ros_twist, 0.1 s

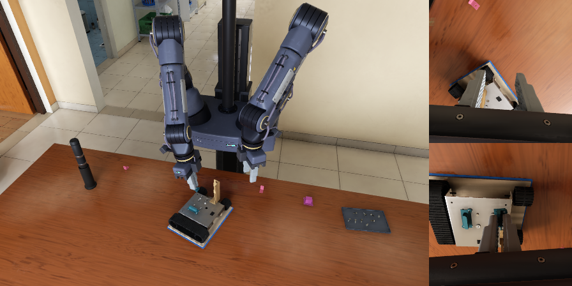R 417 -27 110, 3 18 -98, -98 18 0, 6. L 400 168 192, 0 0 -100, 83 55 0, 40. Base. Camera 1143 244 915, -76 -20 -62, -24 97 -1

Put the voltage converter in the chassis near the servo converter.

right_twist: {linear: {x: 0.015, y: 0.092, z: -0.032}, angular: {x: 0.10, y: -0.06, z: -0.30}}
right_gripper: {position: 0.001}
left_twist: {linear: {x: -0.106, y: 0.219, z: 0.007}, angular: {x: -0.01, y: -0.01, z: 0.78}}
left_gripper: {position: 0.040}
cmd_vel: {linear: {x: 0.000, y: 0.000}, angular: {z: 0.00}}
